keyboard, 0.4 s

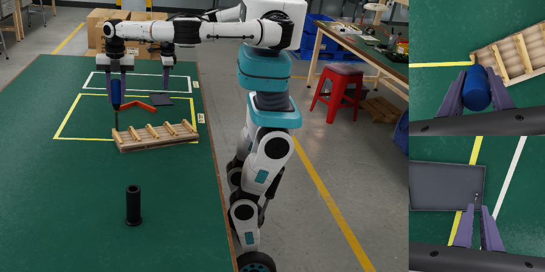R -145 672 1813, -4 99 13, -21 -14 97, 12. L -285 563 1338, -1 100 0, 98 1 18, 35. Base. Camera 724, 3 46 89, 100 -7 0

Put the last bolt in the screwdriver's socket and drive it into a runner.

L> x35
